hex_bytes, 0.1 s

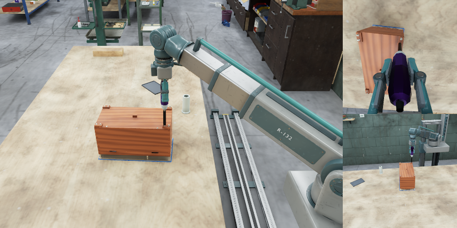R -25 576 1012, 1 100 3, 9 2 -100, 28. Base. Camera 899, 0 55 84, 100 0 0

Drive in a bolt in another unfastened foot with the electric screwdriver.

7FB8047F5800800800FFF800800800
